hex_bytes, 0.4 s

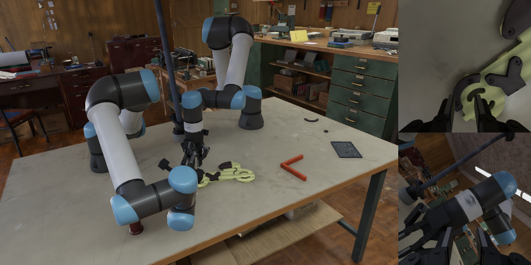R -69 480 845, 8 -25 96, 45 -85 -26, 30. L -55 605 981, -1 100 0, 84 1 -54, 26. Camera 1445, -3 44 90, 100 7 0

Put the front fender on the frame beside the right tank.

800800800800800800A6CBC1A676FC7ED7FE5DBB35
